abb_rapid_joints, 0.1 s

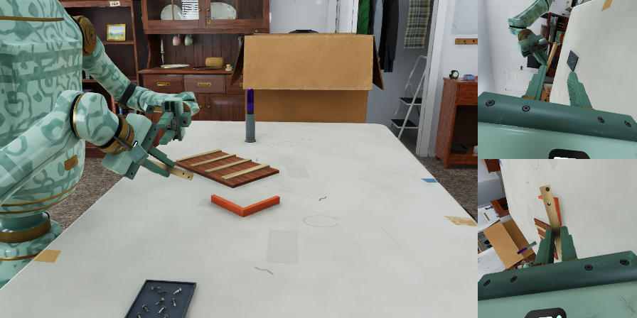R joints 18 42 -22 136 76 -80 -72, 421 -122 188, 45 63 -63, -37 -52 -77, 12. L joints 13 53 -26 119 142 -64 28, 347 114 199, -3 -99 -16, 0 16 -99, 36. Torso joints 313. Base. Camera 666 -904 458, -12 95 -30, 99 12 -1
T_ROB_R: MoveAbsJ [18.5,41.6,-22.4,135.9,76.2,-79.7,-71.8], vmax, fine, tool0;
T_ROB_R: g_MoveTo 12.0;
T_ROB_L: MoveAbsJ [13.0,52.8,-26.5,119.0,142.5,-63.6,27.6], vmax, fine, tool0;
T_ROB_L: g_MoveTo 35.8;
Set_torso [313.2];
Set_base [0.0,0.0,0.0];

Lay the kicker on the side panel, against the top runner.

T_ROB_R: MoveAbsJ [14.5,38.6,-20.7,132.0,83.9,-67.1,-93.9], vmax, fine, tool0;
T_ROB_R: g_MoveTo 0.0;
T_ROB_L: MoveAbsJ [11.4,47.9,-26.7,118.4,142.9,-62.0,24.5], vmax, fine, tool0;
Set_torso [314.4];
